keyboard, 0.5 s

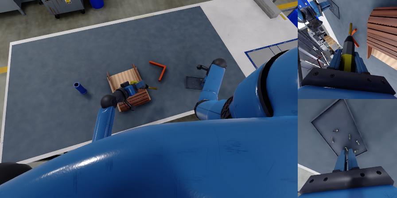R 388 858 454, 0 100 -1, 44 1 90, 11. L -55 686 365, 56 47 68, -73 66 15, 38. Base. Camera 880, 0 93 37, 100 0 0

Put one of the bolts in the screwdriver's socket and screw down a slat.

R> a1 f8 L> x10
